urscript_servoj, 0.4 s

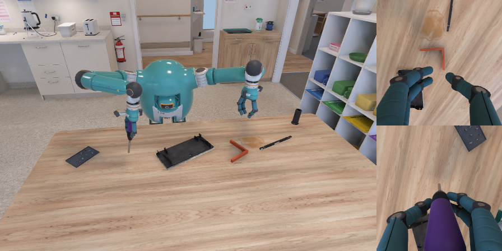R joints 133 67 -87 100 106 -100 -138, 510 -200 949, -3 -19 -98, -95 -31 9, 24, tips 0 -20 144, 12 22 146, -12 20 145. L joints 115 86 -58 86 -78 113 54, 522 379 1022, 0 0 -100, 91 41 0, 24, tips 0 21 145, 12 -20 147, -12 -20 147. Torso joints 356. Base. Camera 1442 -44 1586, -83 12 -55, 14 99 0
servoj([2.3225, 1.1625, -1.5214, 1.7367, 1.8475, -1.7411, -2.4113]) # right
rq_move(206) # right
set_thumb([0.000, -0.020, 0.144]) # right
set_index([0.012, 0.022, 0.146]) # right
set_middle([-0.012, 0.020, 0.145]) # right
servoj([2.0103, 1.5075, -1.0069, 1.4998, -1.3662, 1.9678, 0.9474]) # left
rq_move(207) # left
set_thumb([0.000, 0.021, 0.145]) # left
set_index([0.012, -0.020, 0.147]) # left
set_middle([-0.012, -0.020, 0.147]) # left
set_torso([0.356])
set_base([0.000, 0.000, 0.0000])

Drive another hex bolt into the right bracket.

servoj([2.2427, 1.4328, -1.5103, 1.7586, 1.8533, -1.7123, -2.4182]) # right
rq_move(236) # right
set_thumb([0.000, 0.007, 0.130]) # right
set_index([0.012, -0.002, 0.137]) # right
set_middle([-0.012, -0.001, 0.137]) # right
servoj([2.0028, 1.5078, -1.0093, 1.5028, -1.3668, 1.9612, 0.9473]) # left
rq_move(206) # left
set_thumb([0.000, 0.022, 0.145]) # left
set_index([0.012, -0.020, 0.146]) # left
set_middle([-0.012, -0.021, 0.147]) # left
set_torso([0.359])
